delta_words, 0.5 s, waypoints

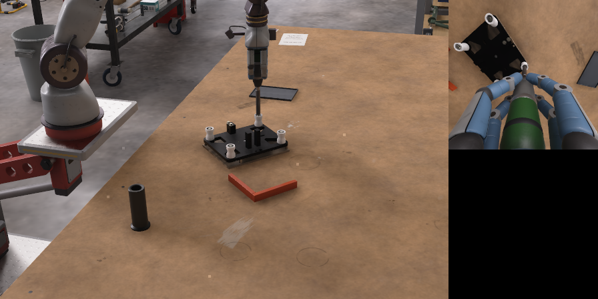R 71 732 1861, 1 100 1, 8 -1 100, 5, tips 20 -8 145, 18 12 146, -18 9 145, -18 -6 145. Base. Camera 928, -2 46 89, 100 4 0

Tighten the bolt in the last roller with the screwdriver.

R right 2 up 2 tipnear 2 tipright 1 close 5t498523486i500465478m503468479r500532477 B500500500
